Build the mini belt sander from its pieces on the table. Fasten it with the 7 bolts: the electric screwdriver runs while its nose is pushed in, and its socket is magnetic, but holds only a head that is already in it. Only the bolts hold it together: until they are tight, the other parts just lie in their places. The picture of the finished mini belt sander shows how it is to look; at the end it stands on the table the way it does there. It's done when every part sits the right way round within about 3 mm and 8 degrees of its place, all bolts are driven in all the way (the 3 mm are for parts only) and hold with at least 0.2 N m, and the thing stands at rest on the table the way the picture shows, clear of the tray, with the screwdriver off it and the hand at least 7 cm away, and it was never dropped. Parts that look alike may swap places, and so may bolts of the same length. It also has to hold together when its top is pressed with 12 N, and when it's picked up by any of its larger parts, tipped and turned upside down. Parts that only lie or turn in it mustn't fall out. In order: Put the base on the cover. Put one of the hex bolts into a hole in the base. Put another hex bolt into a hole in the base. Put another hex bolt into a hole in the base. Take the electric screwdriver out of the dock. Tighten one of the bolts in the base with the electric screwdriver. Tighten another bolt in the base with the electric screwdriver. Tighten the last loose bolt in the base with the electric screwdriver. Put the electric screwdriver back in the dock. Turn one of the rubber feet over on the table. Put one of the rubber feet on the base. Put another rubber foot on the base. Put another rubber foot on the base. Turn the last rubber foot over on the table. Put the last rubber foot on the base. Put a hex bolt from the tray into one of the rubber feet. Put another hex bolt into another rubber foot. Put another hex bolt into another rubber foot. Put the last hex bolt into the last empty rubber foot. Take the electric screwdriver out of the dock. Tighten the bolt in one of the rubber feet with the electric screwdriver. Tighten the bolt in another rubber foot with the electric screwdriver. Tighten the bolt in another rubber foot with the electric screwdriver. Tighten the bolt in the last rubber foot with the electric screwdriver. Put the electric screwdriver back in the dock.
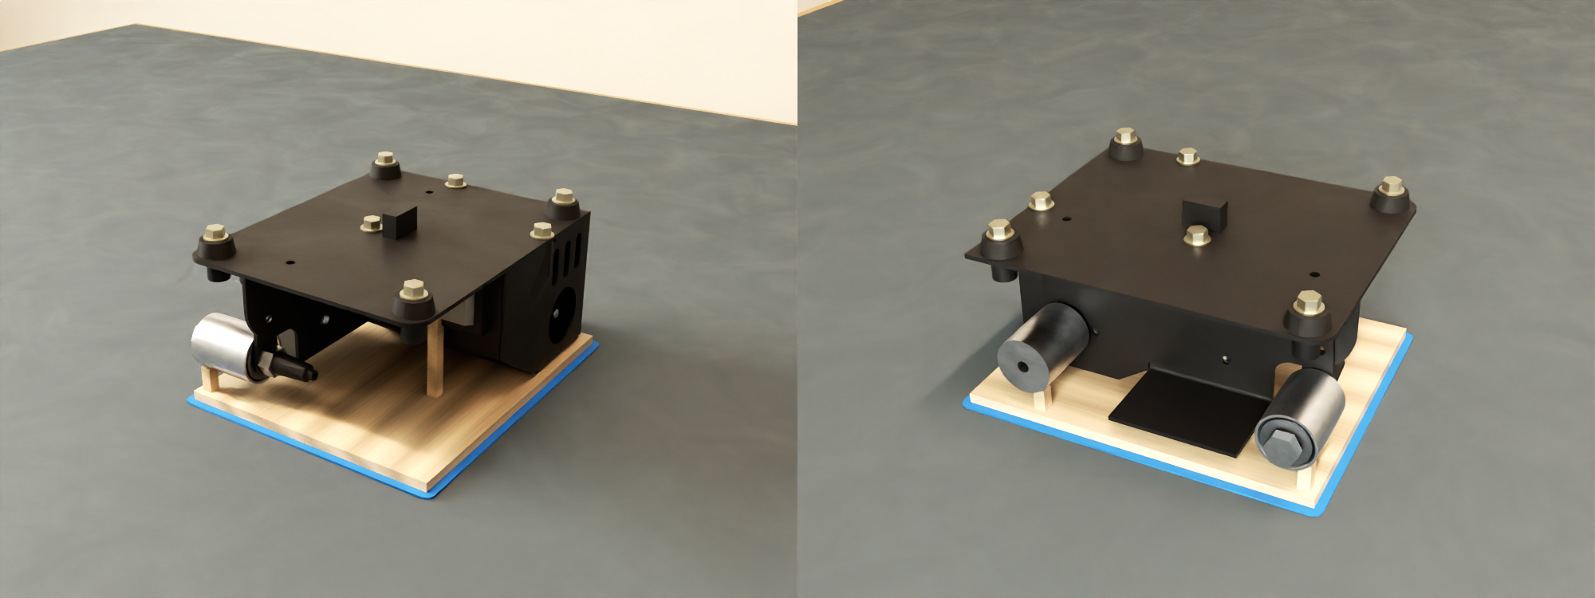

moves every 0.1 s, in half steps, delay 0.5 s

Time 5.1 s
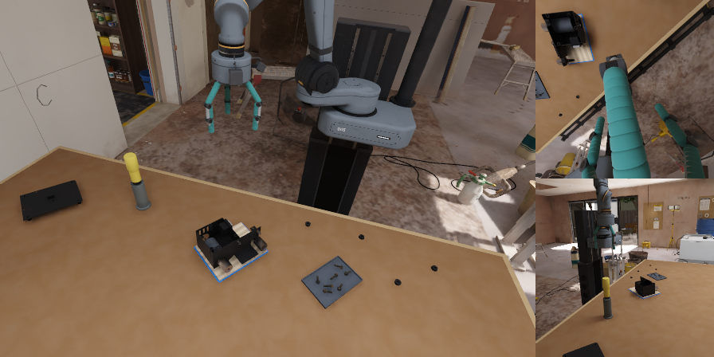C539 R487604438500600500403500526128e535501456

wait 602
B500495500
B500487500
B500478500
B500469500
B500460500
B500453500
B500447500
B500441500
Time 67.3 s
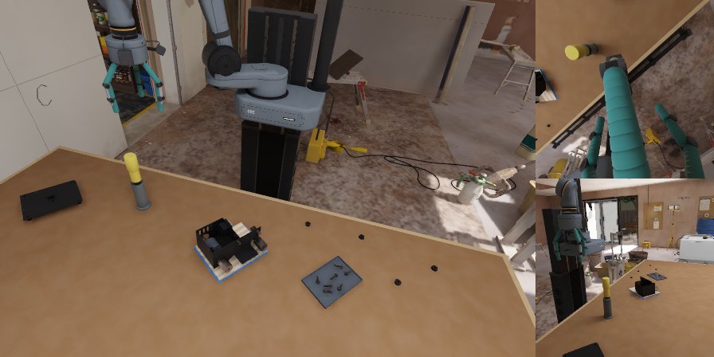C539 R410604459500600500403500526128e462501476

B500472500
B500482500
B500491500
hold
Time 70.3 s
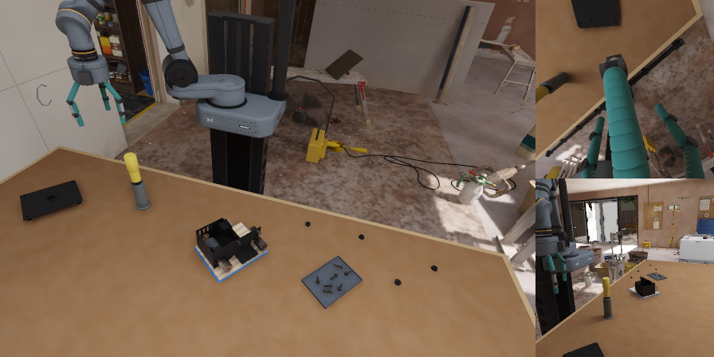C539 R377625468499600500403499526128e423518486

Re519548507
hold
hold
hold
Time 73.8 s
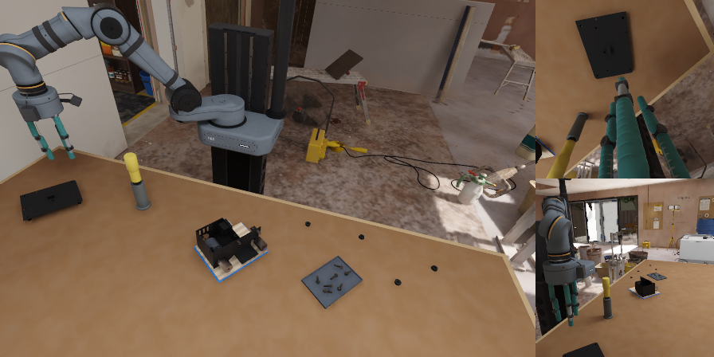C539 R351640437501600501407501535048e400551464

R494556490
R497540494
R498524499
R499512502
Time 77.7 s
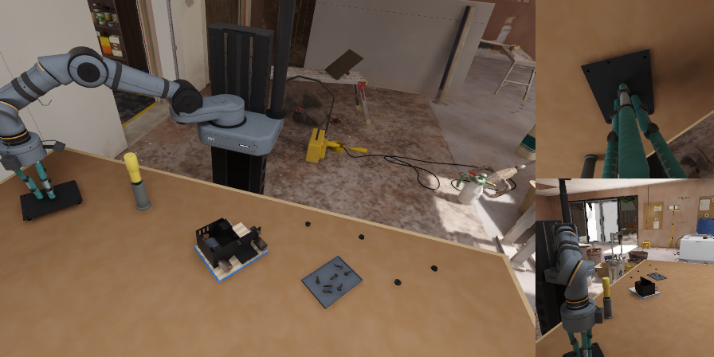C539 R338668422500600500408500539026e386575450

hold
R500500500500500500474
hold
hold
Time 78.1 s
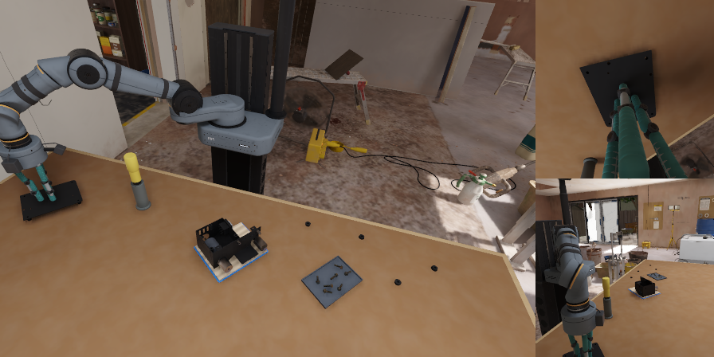C539 R338670422500600500408500539026e386575450

hold
hold
hold
hold
hold
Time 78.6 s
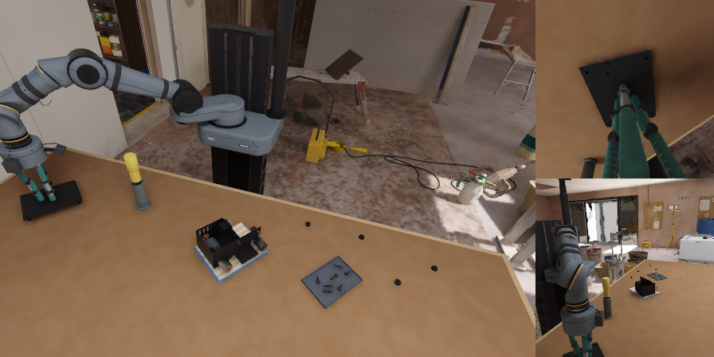C539 R338670422500600500408500539019e385575450

hold
hold
hold
hold
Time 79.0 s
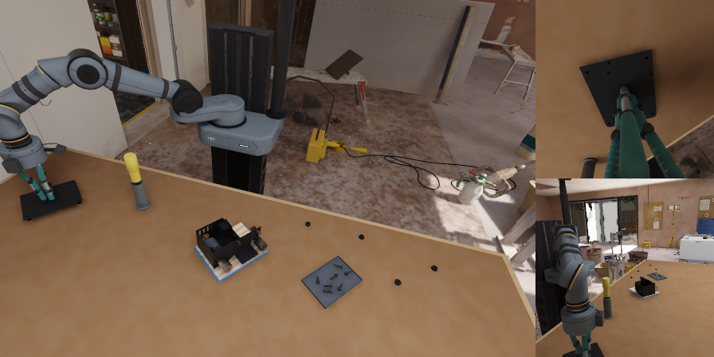C539 R339670422500600500408500539011e385575450

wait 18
R500494500
R498482499
R498470499
R501466498
R503474499
hold
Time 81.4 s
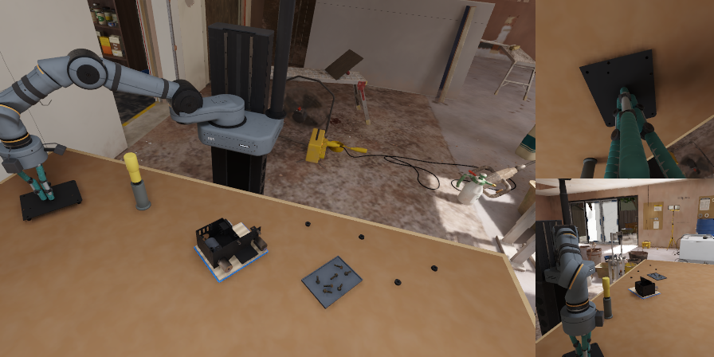C539 R338670422500600500408500539010e385575450

hold
R500498500
hold
hold
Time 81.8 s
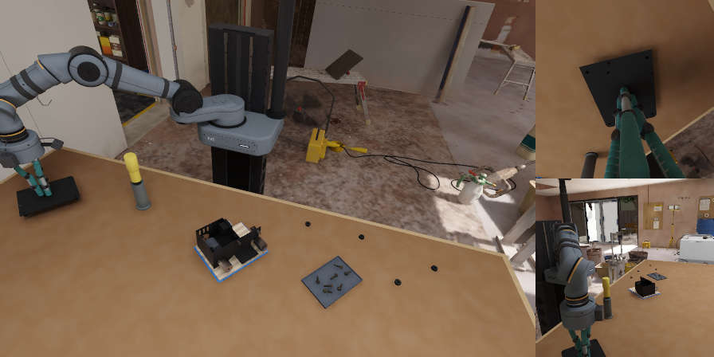C539 R338665422500600500408500539010e386574451

hold
B500501500
B500510500
B500524500
B500540500
B500551500
B500556500
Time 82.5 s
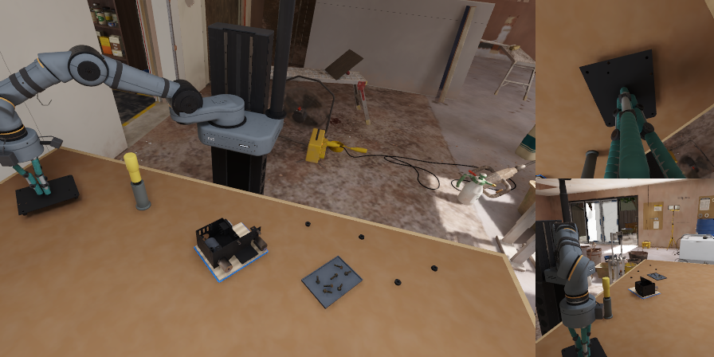C539 R338664421500600500408500539010e387573451

B500555500
B500550500
B500539500
B500524500
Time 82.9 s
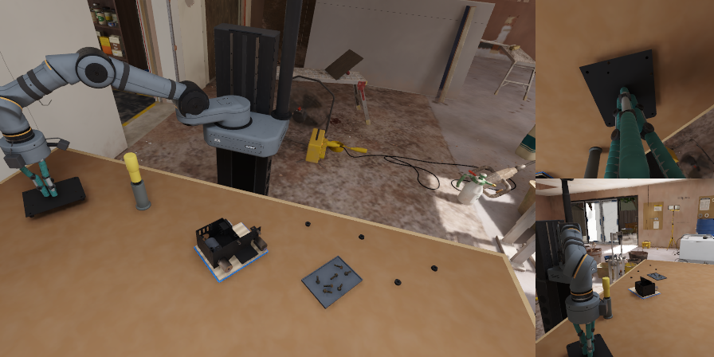C539 R347664419500600500408500540010e395573448

hold
hold
hold
hold
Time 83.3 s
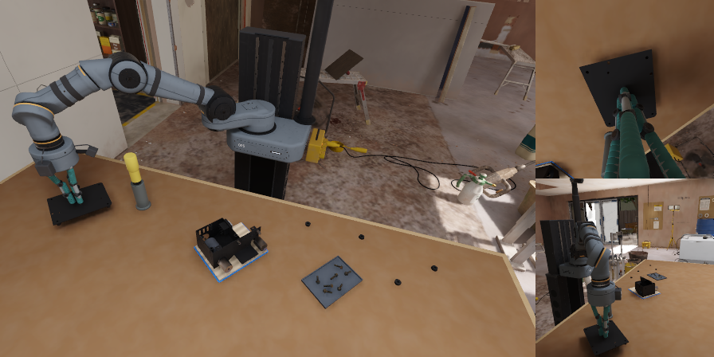C539 R370664413500600500408500539010e418573442

hold
hold
hold
hold
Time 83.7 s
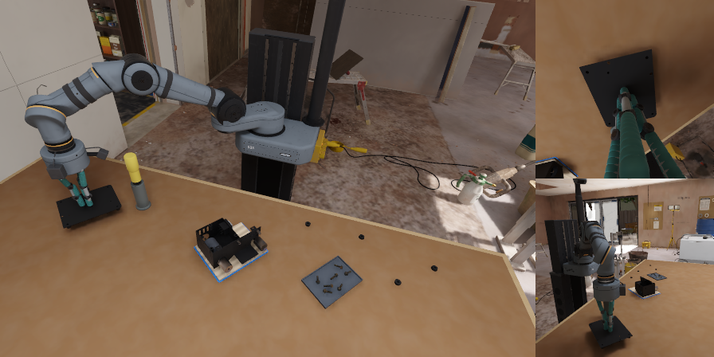C539 R376664411500600500408500539010e424573440

hold
hold
hold
hold
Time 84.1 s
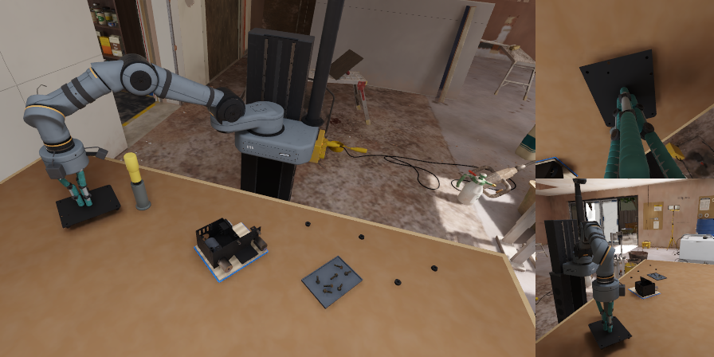C539 R375664411500600500408500539010e424573440

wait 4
R500490500
R501480498
R503460495
R507440488
R521432468
R539442442
R551456421
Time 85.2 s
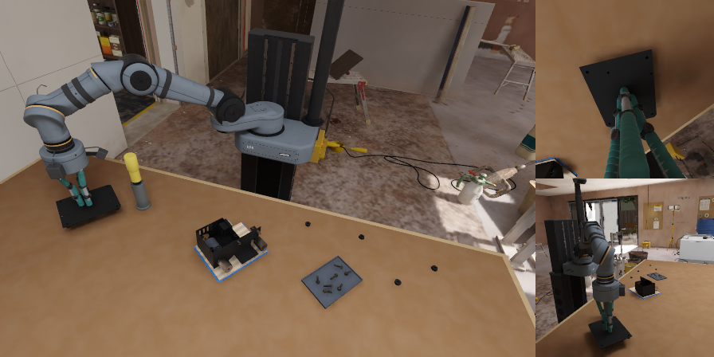C539 R375664411500600500408500539010e424573440

R558468413
R563476416
R566478418500498500500
R573480422
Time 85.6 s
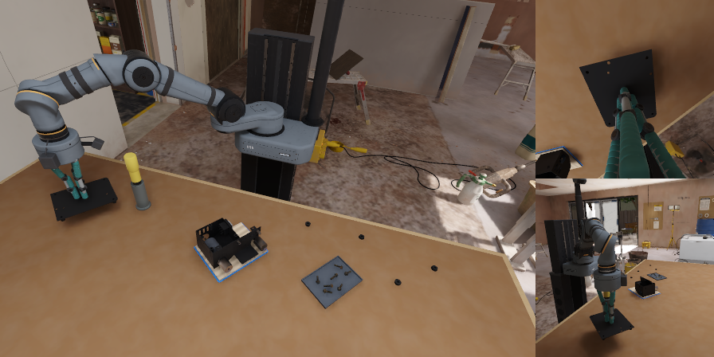C539 R377653408500600500408500540010e426570439

R581484425
R586486432
R589488439
R593488448498498499500
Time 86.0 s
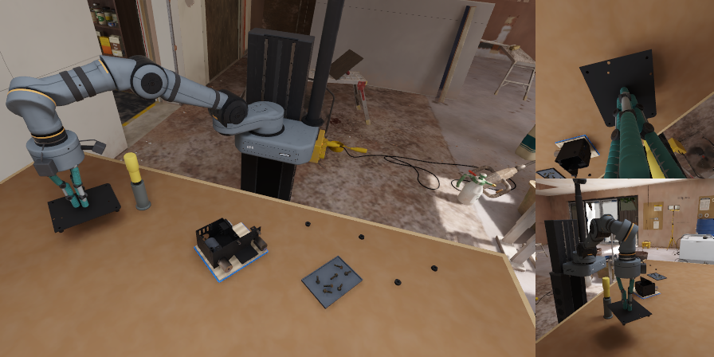C539 R389645390500600500408500540010e434570429

R599490458
R604490468
R608492478
R608494489
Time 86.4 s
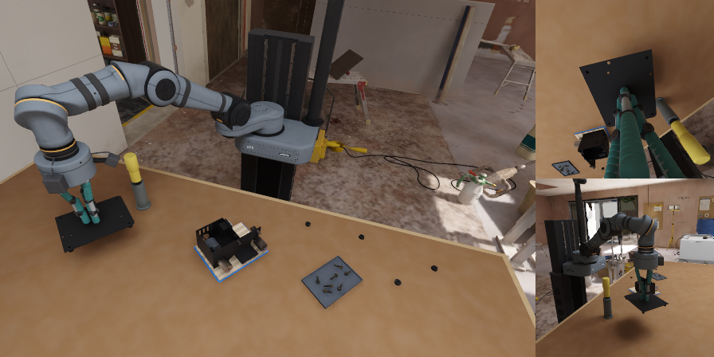C539 R406642374500600501408499539010e444569419

R607496503e554462515
R607496512501498498500
R603496521
R602498527
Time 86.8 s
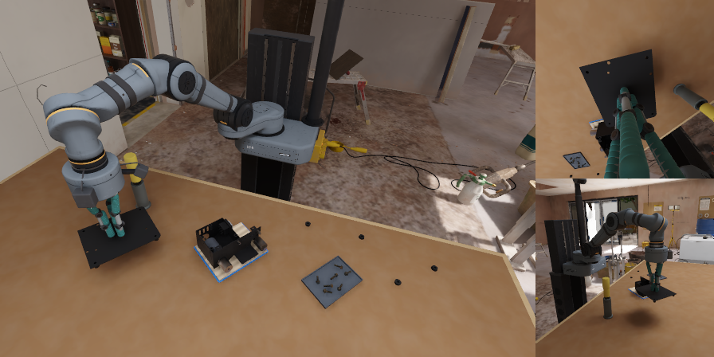C539 R426641364500600500408500538010e457562415

R604502536
R602504544
R598506546
R589510545501498498500
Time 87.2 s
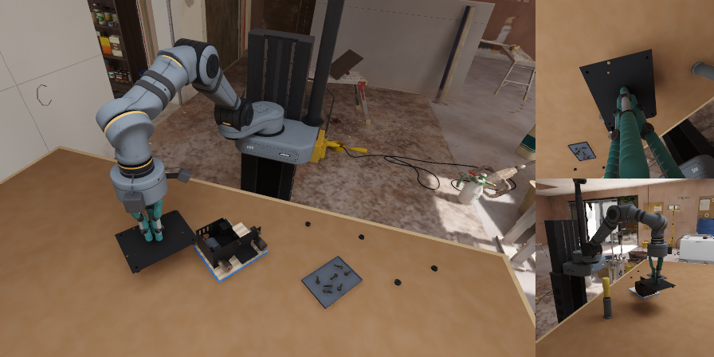C539 R450640363499600499407500538010e470554418

R580516545
R561522538
R539528528
R519528516
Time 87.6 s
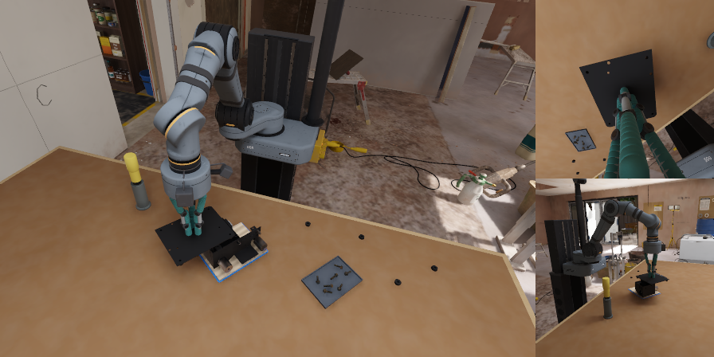C539 R474641371500600499407500537010e483544427

R508524507
R501512503
hold
R500498500
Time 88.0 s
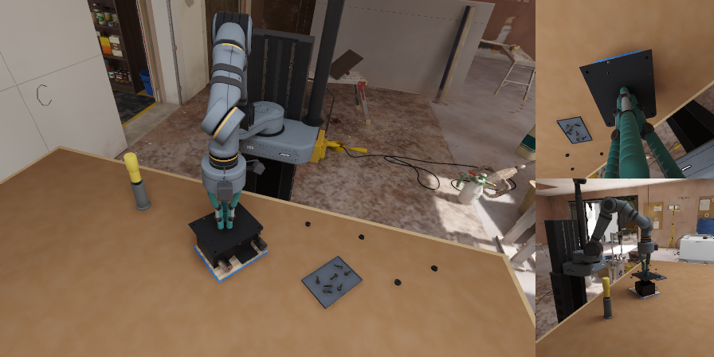C539 R489645379500600499407500537010e489542431

R500498500
hold
hold
hold
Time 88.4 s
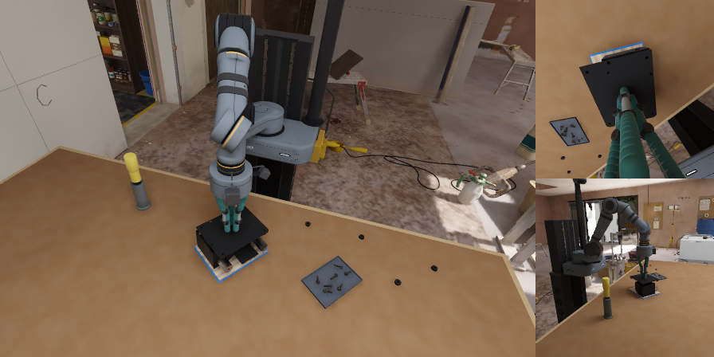C539 R492650381500600500407500536010e490542429

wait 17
R500500500
R497502501502500501500
R496504502
R499508502
R500508500
R500508500
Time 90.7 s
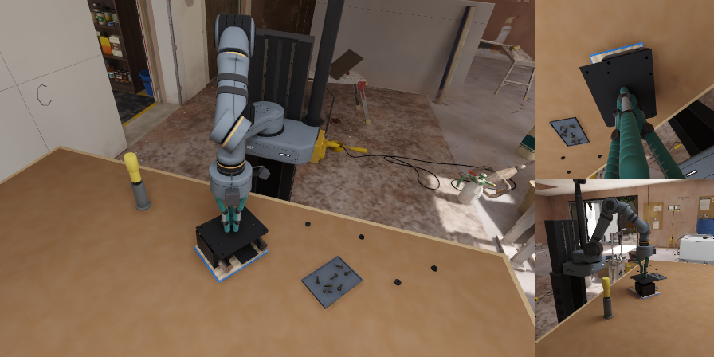C539 R492650381500600500407500536010e490542429

R500506500
R499504502
R500502500
hold
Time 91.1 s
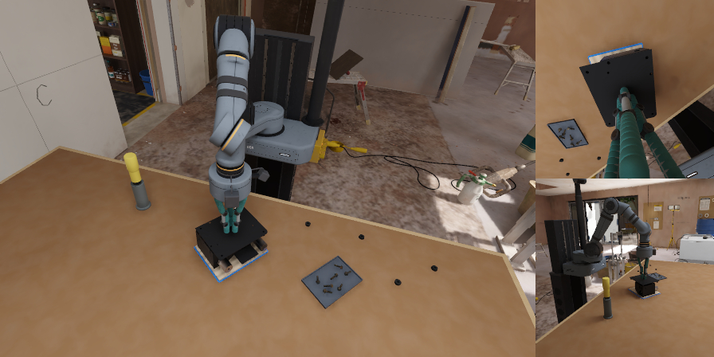C539 R491652381500600500407500537010e490543428

hold
hold
hold
hold
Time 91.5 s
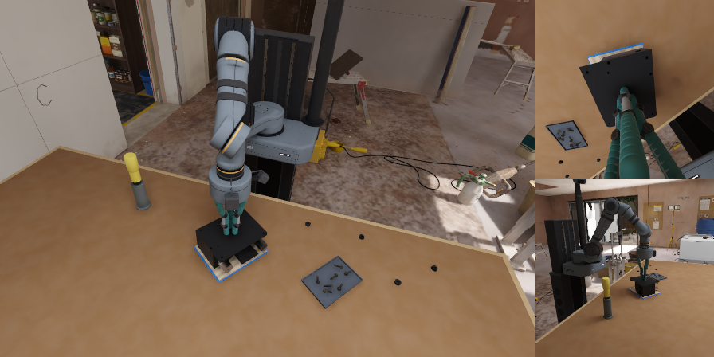C539 R491654381500600500407500536010e490543427

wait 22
R500500500500500500515
R500500500500500500510
hold
hold
hold
hold
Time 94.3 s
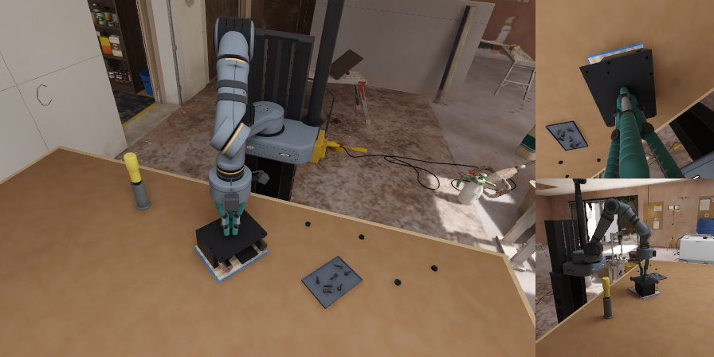C539 R491654381500600500407500536011e490543427

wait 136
R500498500
R500490500
R503478499
R516462496500502500500
R536456491
R563466484500502500500
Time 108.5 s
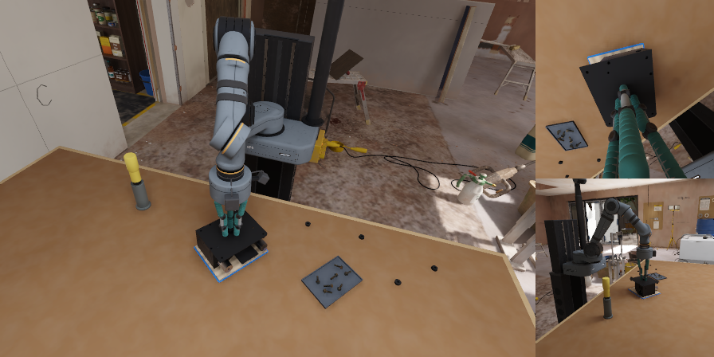C539 R491654381500600500407500536020e490543427

R585482478500504500500
R596494475500504500500
R598500476500504500500
R598502476500504500500
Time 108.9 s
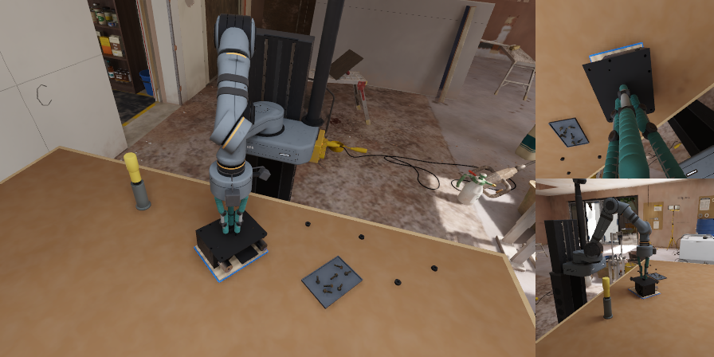C539 R492649381500600500407500537020e490542429

R597504473500504500500
R597510473498504499500
R596514475498504499500
R597516478498504499500
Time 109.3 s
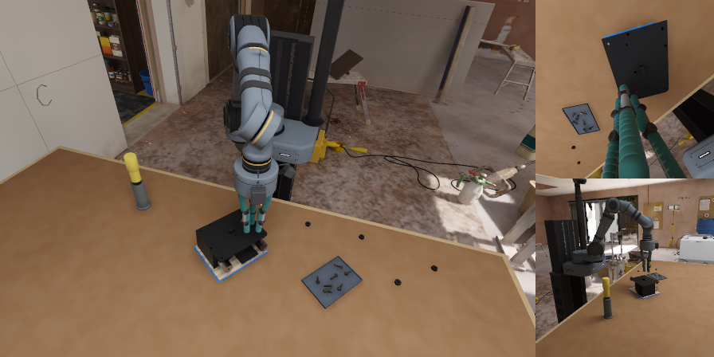C539 R509644376500600500408500539021e499542427

R598518476
R596520475498504499500
R594526474498504499500
R590534476498504499500
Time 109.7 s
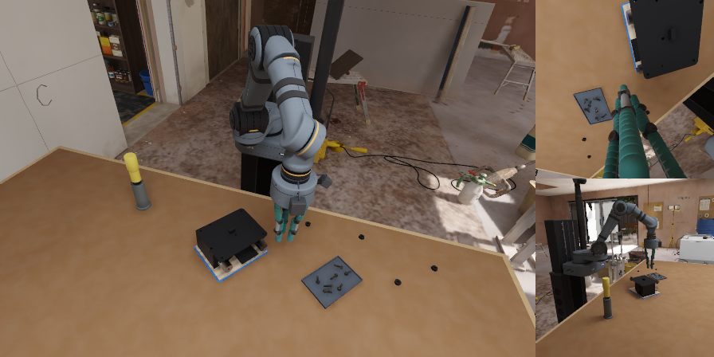C539 R530645371499600500409499542020e512545420

R583542477
R565554480498502499500
R543562486
R521558492
